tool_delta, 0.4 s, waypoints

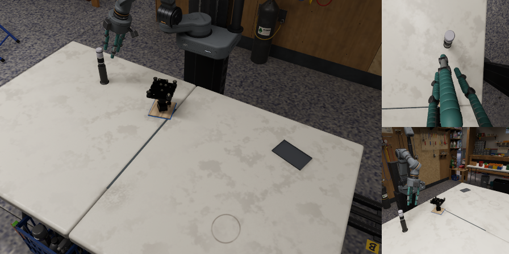R -336 865 1356, -32 94 9, -19 -16 97, 51. Base. Camera 1098, 3 71 71, 100 -4 0

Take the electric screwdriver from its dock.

R558569533518467500503 B500500500
